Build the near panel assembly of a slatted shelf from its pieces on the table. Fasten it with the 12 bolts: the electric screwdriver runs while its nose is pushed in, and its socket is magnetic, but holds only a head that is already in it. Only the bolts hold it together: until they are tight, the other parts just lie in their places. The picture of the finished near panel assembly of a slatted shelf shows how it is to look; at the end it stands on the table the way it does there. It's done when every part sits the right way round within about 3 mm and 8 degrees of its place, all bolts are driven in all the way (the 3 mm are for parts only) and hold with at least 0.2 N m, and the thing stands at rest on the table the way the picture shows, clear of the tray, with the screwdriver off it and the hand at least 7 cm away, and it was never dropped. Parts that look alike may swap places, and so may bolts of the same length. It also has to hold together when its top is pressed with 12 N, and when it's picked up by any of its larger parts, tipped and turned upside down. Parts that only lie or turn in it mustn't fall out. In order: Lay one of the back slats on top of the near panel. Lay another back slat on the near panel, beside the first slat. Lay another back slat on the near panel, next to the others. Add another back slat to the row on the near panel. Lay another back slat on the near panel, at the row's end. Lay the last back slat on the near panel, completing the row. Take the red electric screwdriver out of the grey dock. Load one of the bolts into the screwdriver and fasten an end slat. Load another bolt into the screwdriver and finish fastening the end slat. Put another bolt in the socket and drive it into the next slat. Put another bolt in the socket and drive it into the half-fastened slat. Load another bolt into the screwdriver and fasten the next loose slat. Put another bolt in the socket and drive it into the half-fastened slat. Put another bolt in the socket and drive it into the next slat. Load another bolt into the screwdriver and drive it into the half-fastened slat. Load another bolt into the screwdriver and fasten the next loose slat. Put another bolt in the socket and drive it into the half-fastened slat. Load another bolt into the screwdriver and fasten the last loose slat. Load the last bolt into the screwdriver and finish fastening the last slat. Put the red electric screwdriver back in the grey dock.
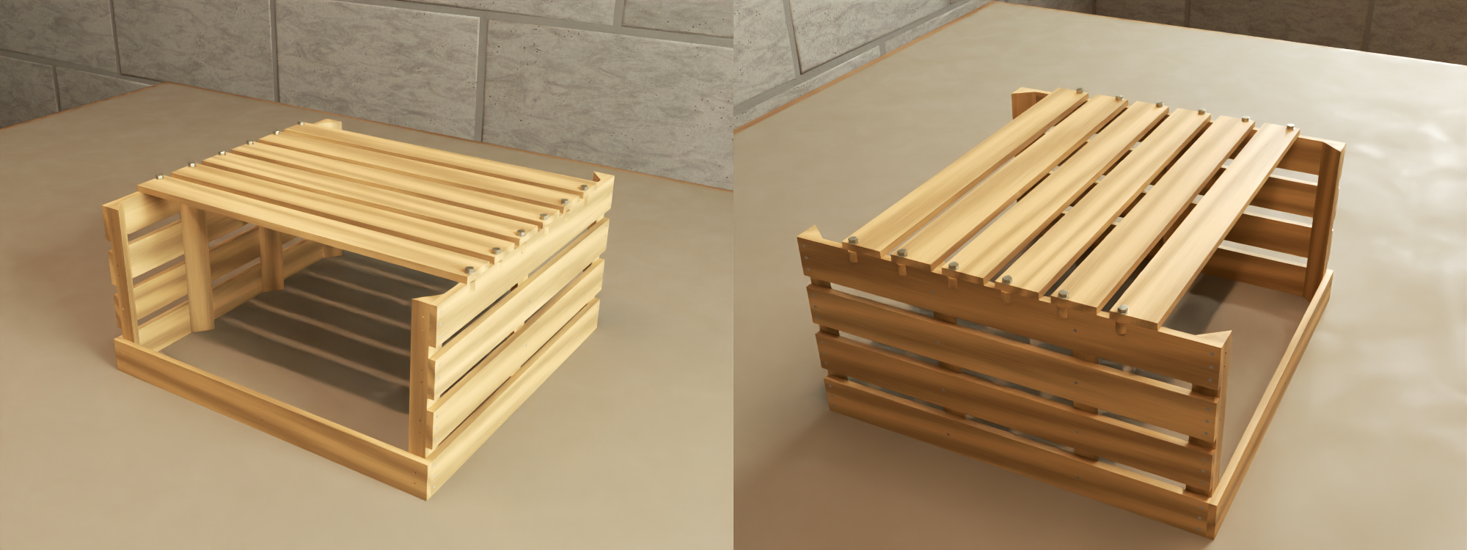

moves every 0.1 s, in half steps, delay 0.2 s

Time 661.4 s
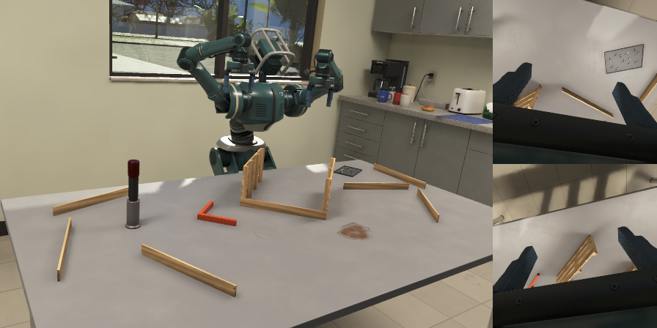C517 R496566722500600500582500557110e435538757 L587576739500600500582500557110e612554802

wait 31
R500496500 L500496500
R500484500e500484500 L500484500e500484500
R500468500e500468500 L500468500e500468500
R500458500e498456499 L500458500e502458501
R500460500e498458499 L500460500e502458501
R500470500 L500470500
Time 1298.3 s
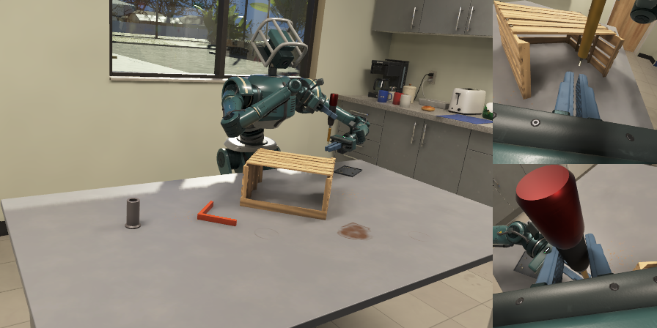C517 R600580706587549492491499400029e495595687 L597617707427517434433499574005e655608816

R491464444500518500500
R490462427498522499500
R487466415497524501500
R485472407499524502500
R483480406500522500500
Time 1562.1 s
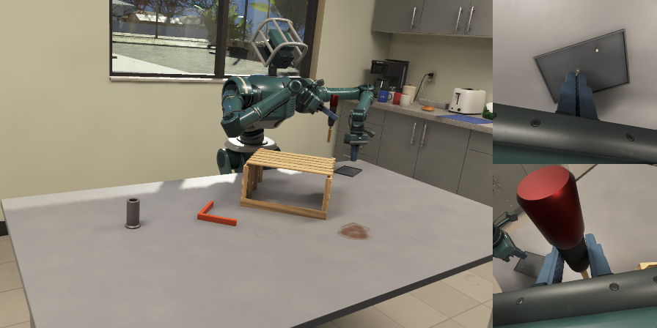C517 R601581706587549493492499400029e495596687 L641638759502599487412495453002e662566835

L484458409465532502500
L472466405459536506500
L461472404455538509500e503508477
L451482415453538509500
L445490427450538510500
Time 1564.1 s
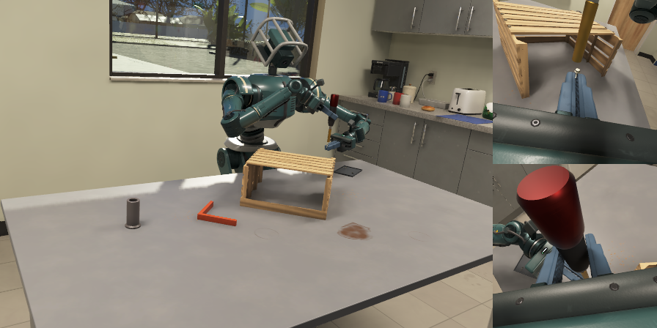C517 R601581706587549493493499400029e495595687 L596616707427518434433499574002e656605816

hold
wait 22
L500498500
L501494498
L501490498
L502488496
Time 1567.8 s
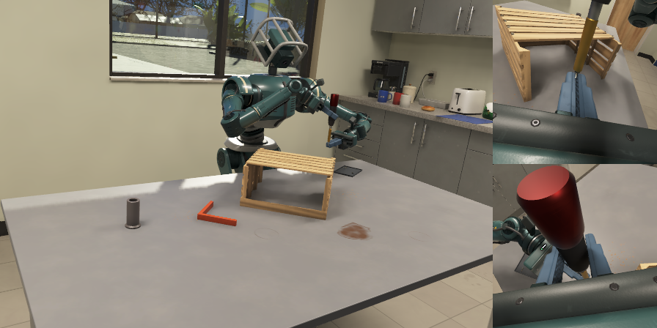C517 R601581706587548493493499400029e495596687 L598613707427519434433499574002e657603815

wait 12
L502496501
L500496500
R500500500499498502500
R502500501499494502500 L500496500499506502500
R502498501500488500500 L501496503499512502500
R501498503500480500500 L499498502500520500500
R500500504500474500500 L499500502500526500500
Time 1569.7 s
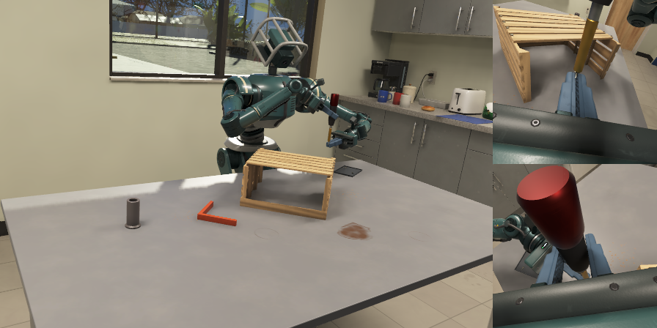C517 R601581706587548497497499400029e494595687 L598612707424518437436498577002e656604814

R500500504500470500500 L497498501500530500500
R500500504500468500500 L497498501499534502500
R499500506500466500500 L498498499499534502500
R499500506500466500500 L500498500500534500500e483490444
R498500508500464500500 L500498500498534499500
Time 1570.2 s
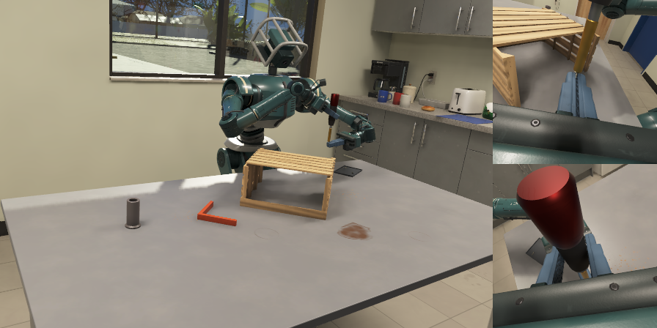C517 R601581708585549521525499403029e493596687 L597613707410518461460498591001e653605803

R496500507500466500500 L498500499498534499500
R497502505501468498500 L500500500500532500500
R497500505501472498500 L500500500502526501500
R497498505500480500500 L499502502502518501500
R498498504500488500500 L499500502500512500500
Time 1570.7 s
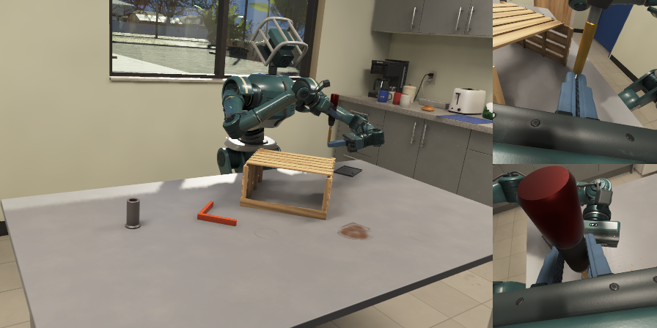C517 R601581709575549545552499415029e498597688 L598612707402519489488498599002e647602788

R500498500500500500500 L499500502500502500500
R501498498500510500500 L500500500500490500500
R503498499500518500500 L500500500500482500500
R503498499500524500500 L500500500500476500500
R502498496500530500500 L500500500500470500500
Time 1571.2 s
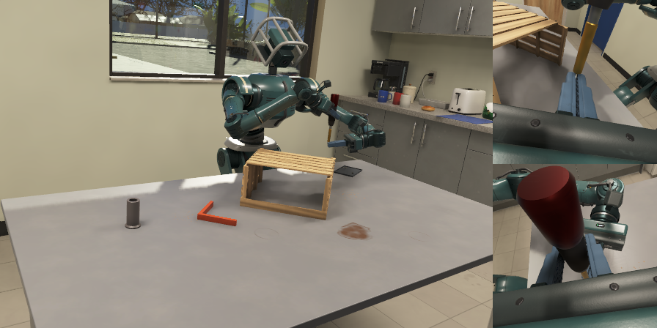C517 R601581709576549544551499414029e498597688 L597612707403518487487498599002e648602789

R502498496500534500500 L500500500500466500500
R503498495500536500500 L500498500500464500500
R503498495500534500500 L501498498500464500500
R503498495501534498500 L501498498500466500500
R500498496501534498500 L501498498500468500500e517492547
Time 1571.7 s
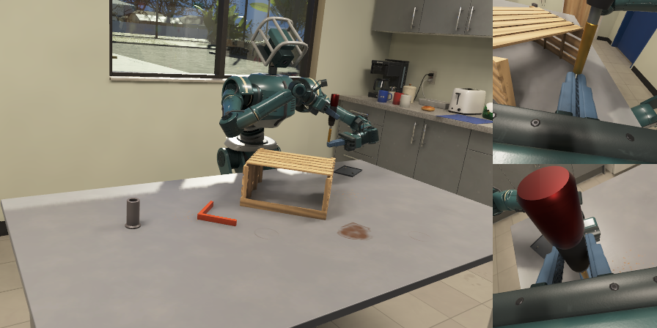C517 R601581708585549519522499403029e493595687 L597612707411519458457498590001e653605805

R499500497501530498500 L500498500500470500500
R499500497501526498500 L503498499500474500500
R499502497500520500500 L503500499499480502500
R499502497502512501500 L501500498499488502500
R500502500502506501500 L500500500500494500500
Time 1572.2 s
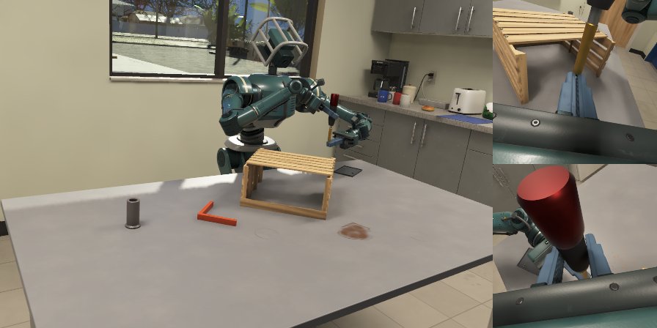C517 R601581707588548496497498400029e493594687 L598612707425518437436498577001e657603814

hold
R499500502 L500498500
hold
hold
hold
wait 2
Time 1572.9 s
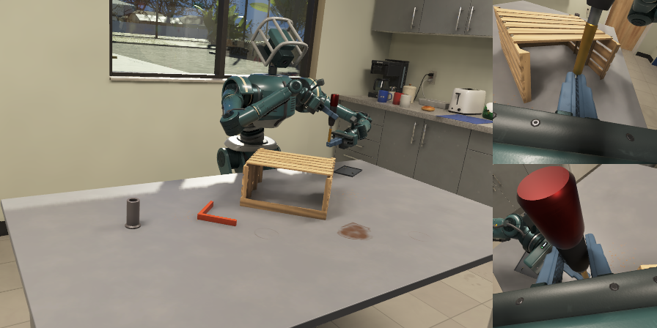C517 R601581707587548494494498400029e494594687 L598612707426519435434498575001e657603815

L500500500500500500514
L500500500500500500506
hold
hold
L500502500
hold
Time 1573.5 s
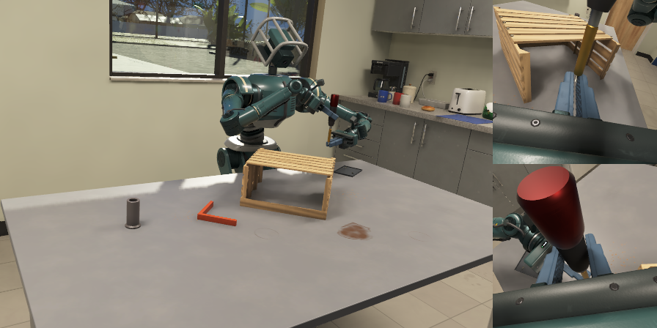C517 R601581707587548494494499400029e494594687 L598612707426519435434499575005e657603815

L500504500
L500506500
L499510502
L499516502
L498518499
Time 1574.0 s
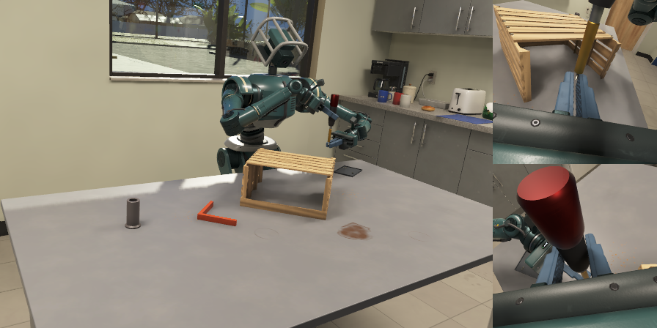C517 R601582707587548494494499400029e494594687 L598613707426518435434498575005e657603815

L498514499
L500508500
hold
hold
hold
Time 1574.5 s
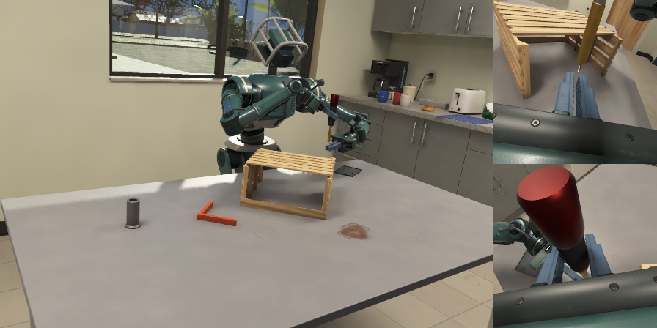C517 R601581707587548494494499400029e494594687 L597616707426518435434498575005e656605815

hold
hold
hold
hold
hold
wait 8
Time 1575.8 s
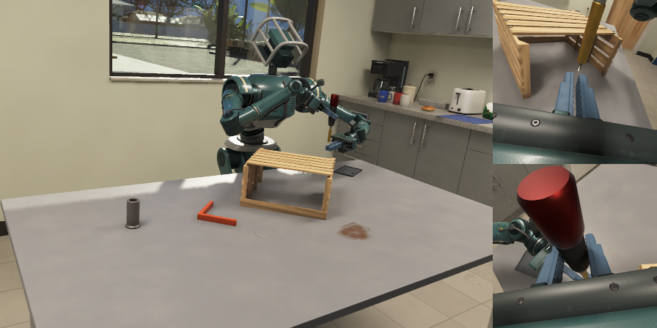C517 R601581707587548494494499400029e494594687 L598616707426519435434498575005e656605815

hold
hold
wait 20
R498494499
R499488493500502500500
R498480486500504500500
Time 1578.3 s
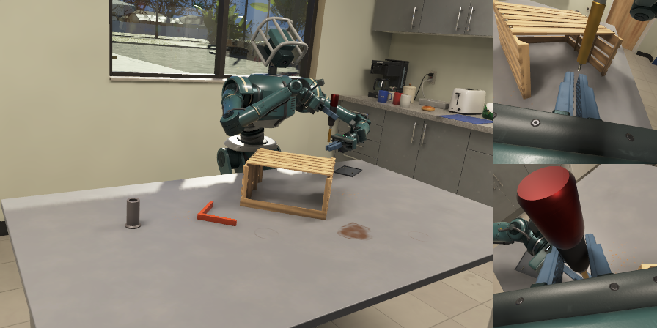C517 R601581707587548494494499400029e494594687 L597616707426519435434498575005e656605815

R495472470500508500500
R487466451500514500500
R483464433500518500500
R482466421500520500500
R482470417500520500500
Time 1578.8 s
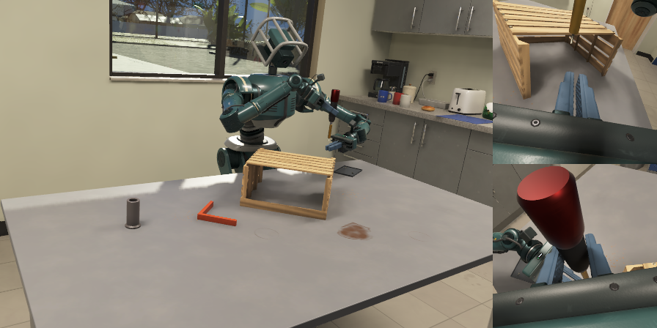C517 R599574696586549486484499401029e492589686 L597616707426519435434498575005e656605815

R481476414500518500500
R479480409501518498500
R478482401501518498500
R477490396500520500500
R478496394500520500500
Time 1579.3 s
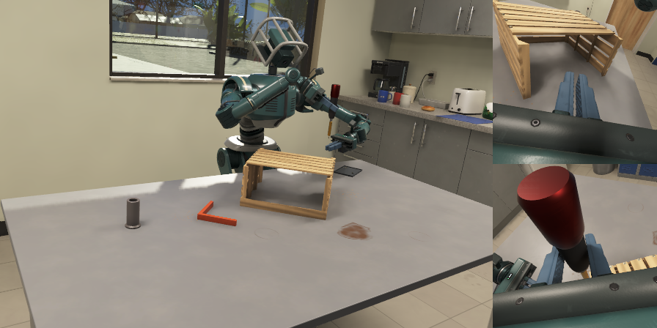C517 R594568672583549472468500405029e488586685 L597616707426519435434498575005e656605815

R477500396500520500500
R477502396500520500500
R478506401498518499500
R480510407499518497500
R480514411501518498500
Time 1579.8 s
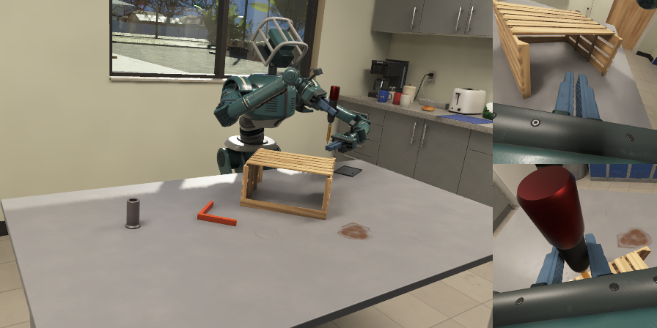C517 R588569644576549458452500413029e487584685 L597616707426519435434498575005e656605815

R480520411500520500500
R480526416500520500500
R482530426500520500500
R483526442500516500500
R487518460498512499500
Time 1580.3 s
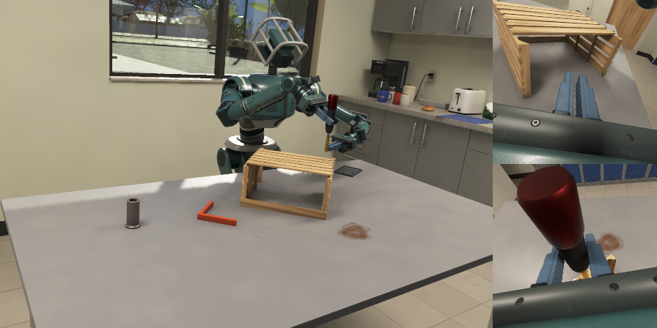C517 R583575621568549445437501422029e490585685 L597617707426519435434498575005e656605815

R491510478498508499500
R495506493
R499502502
hold
hold
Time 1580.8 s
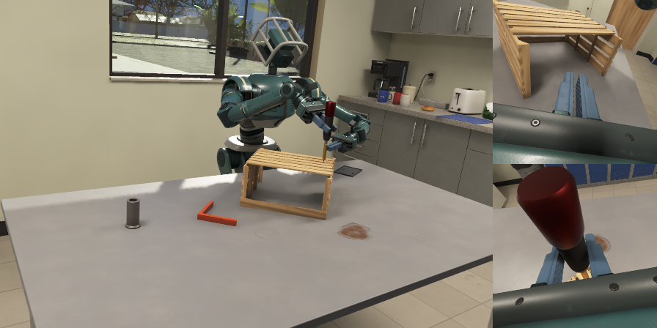C517 R581578615564549441432501427029e490585685 L598616707426519435434498575005e656605815

R500498500
hold
hold
hold
hold
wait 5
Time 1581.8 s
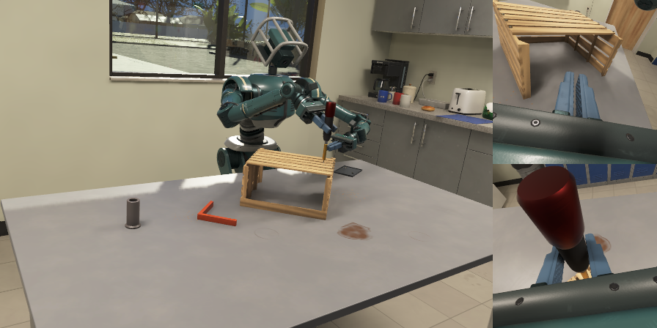C517 R581578615564549441432501427029e490585685 L597617707426519435434498575005e656605815

R504500502 L499500497
R511504505 L498498495
R523512512 L496494487500498500500
R537522519 L491486473
R539524520 L485478459500498500500
R530522515 L480474447500496500500
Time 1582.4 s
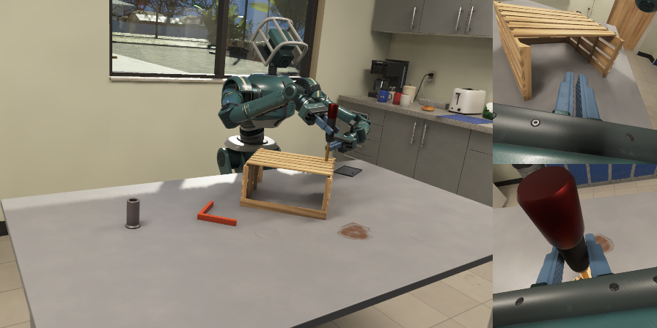C517 R586581617564549441432501427029e493587685 L597615704427518434433499574005e656605812

R520516510 L479470440
R511512505 L481464436498496499500
R504508502 L479464435
R499504502 L475466435500496500500
R499504502 L473466430499496502500
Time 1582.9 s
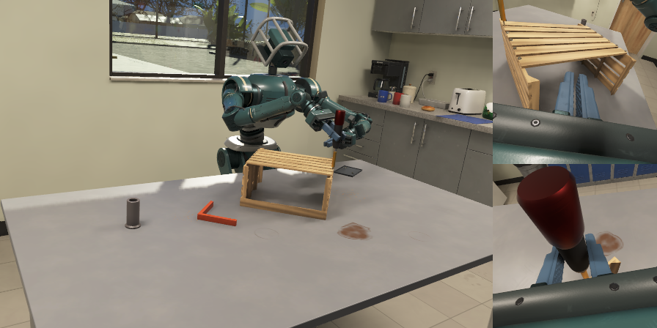C517 R591586620564549441432501427029e496589686 L591607688429518432431499573005e652600796

R500504500 L475466426499496502500
L476470425500496500500
R499500502 L476482425500494500500
L477496430
L480508438498496499500
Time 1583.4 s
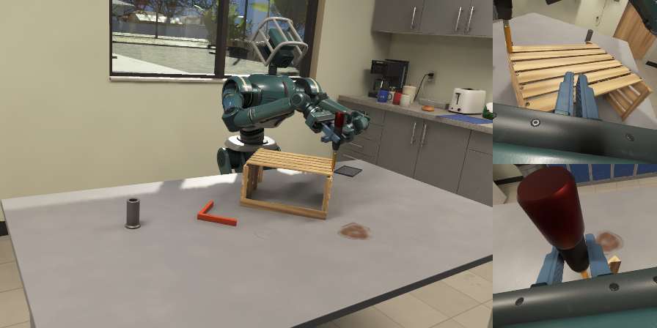C517 R590587620564549441432501427029e495589686 L584599668431518430429498570005e643595778

L484514452498496499500
L489518470500496500500
L494514486
L496508495
hold
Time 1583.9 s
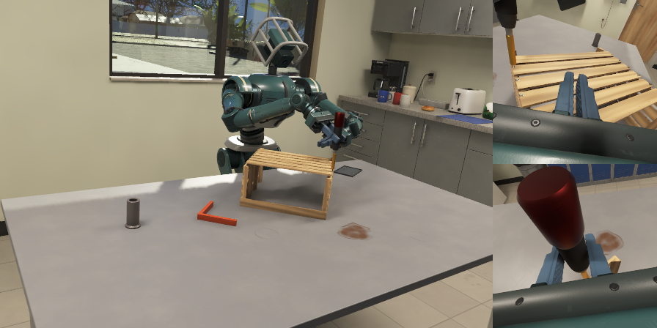C517 R590587620564549441432501427029e495590686 L580602657432517428427499568005e633597769

hold
hold
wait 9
L500504500501500498500
L500506500502500496500
L499508502505500494500
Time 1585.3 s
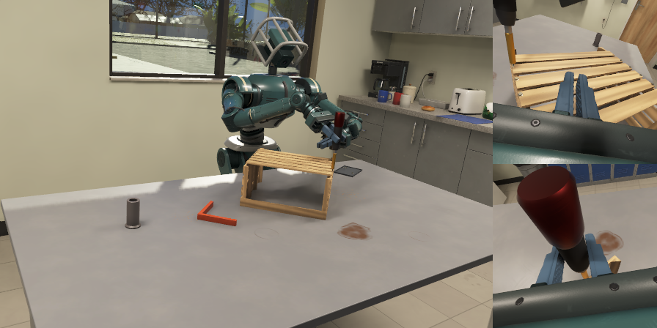C517 R590587620564549441432501427029e495590686 L580603656433518428427499568005e633597769

L497512501509500491500
L498512499512500490500e502466492
L498514499512500490500
L497512501510500489500
L497514501510500489500
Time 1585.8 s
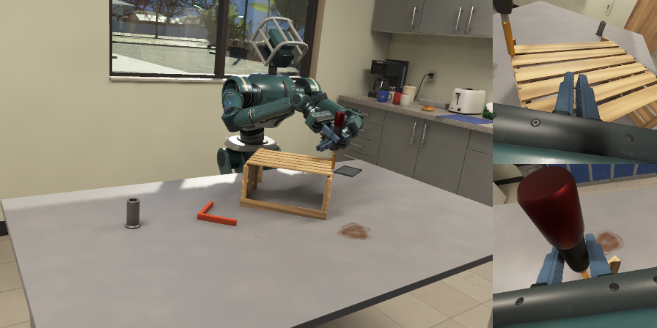C517 R590587620564549441432501427029e495589686 L580606656435529430427499568005e633590767

L499514502510500489500
L499514502512500490500
L500512500512500490500
L498512499510500489500
L498514499510500489500
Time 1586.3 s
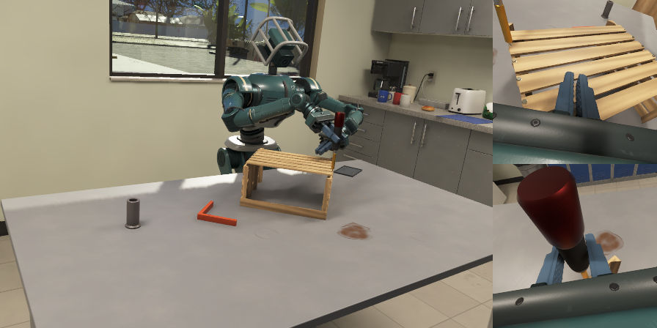C517 R590587620564549441432501427029e495589686 L579610656438541434427499568005e632584765

L500514500512500490500
L502512501512500490500
L502512501510500489500
L500510500509500491500
L502510501508500493500
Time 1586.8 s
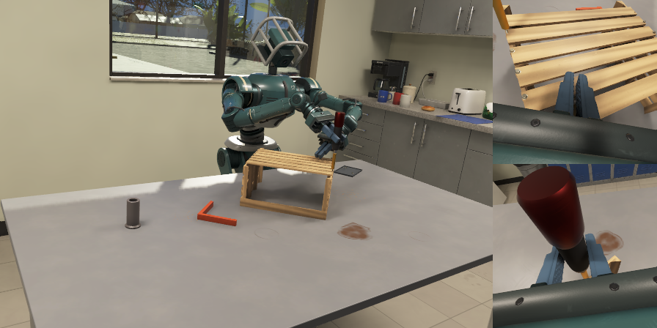C517 R590587620564549441432501427029e495589686 L579613656442552438427499568005e630580763

L499508502505500496500
L499504502
L499506502
hold
L499508502
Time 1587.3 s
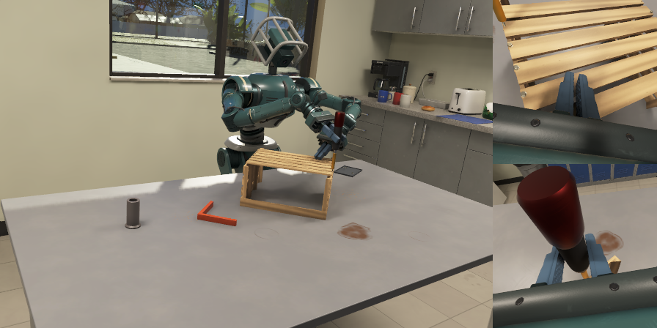C517 R590587620564549441432501427029e495589686 L579615657444557440426499568005e628578762

hold
R499500502 L500510500
R498500504 L500512500
R500498504
R502498505
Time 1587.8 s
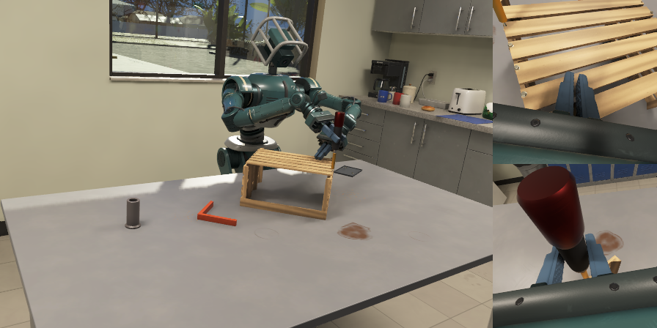C517 R590587620564548441432501427029e495590686 L579615656444557440426500568005e628578762

hold
R502500505
hold
hold
hold
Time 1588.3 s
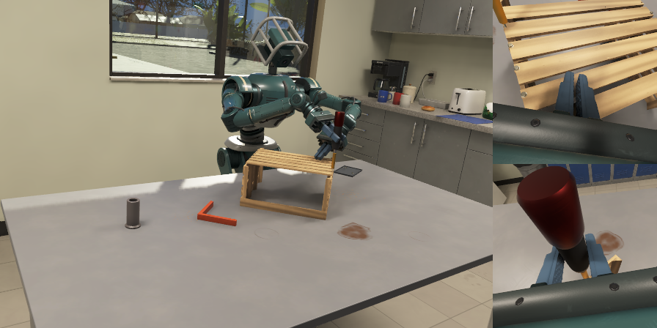C517 R591587621564548440432500427029e495590686 L579615656444557440426500568005e628578762

hold
hold
R500498500503500499500
hold
hold
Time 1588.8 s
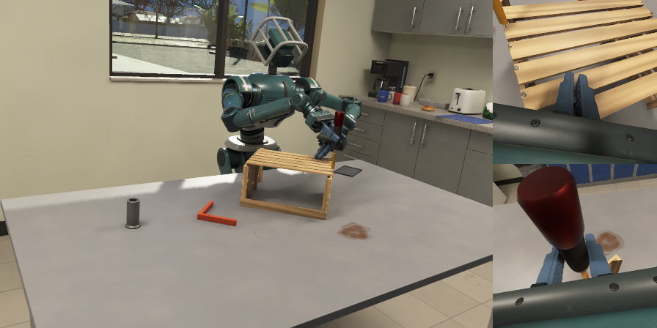C517 R591587621564548441432500427029e495590686 L579615656444557439426500568005e628578762

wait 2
R500500500
hold
R500502500
R498502499
R499502497
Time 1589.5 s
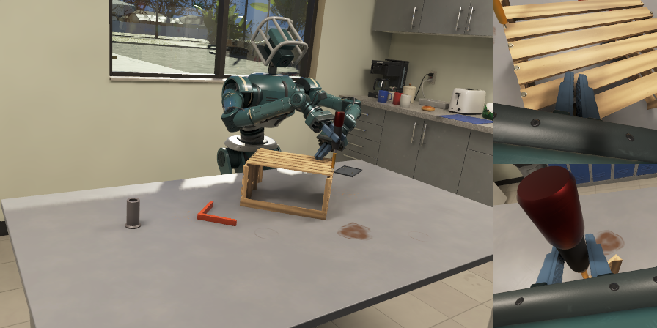C517 R591587621564548441432501427029e495590686 L579615656444557439426500568005e628578762

R499502497
R498504499
R497506501
hold
R498504499
